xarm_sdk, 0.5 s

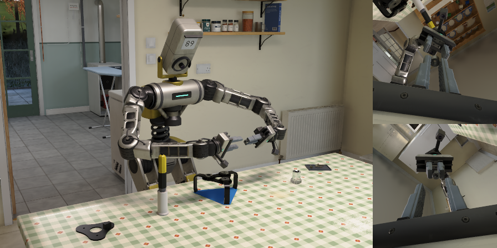R 461 22 220, 1 100 -3, -50 -2 -86, 36. L 461 93 216, -1 -100 -3, 70 -3 71, 15. Base. Camera 1661 -1254 703, -75 62 -23, 64 77 0
right.set_servo_cartesian([460.8, 21.7, 220.1, -91.7, 30.2, -1.3])
right.set_gripper_position(280)
left.set_servo_cartesian([460.8, 92.7, 216.1, 92.5, 44.7, 1.4])
left.set_gripper_position(118)
base.move(0.0, 0.0, 0.0)

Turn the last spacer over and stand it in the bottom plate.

right.set_servo_cartesian([460.1, 26.3, 219.6, -90.1, 30.0, -0.1])
left.set_servo_cartesian([460.1, 90.6, 220.4, 90.0, 44.8, -0.1])
left.set_gripper_position(4)
base.move(0.0, -0.1, 0.0)
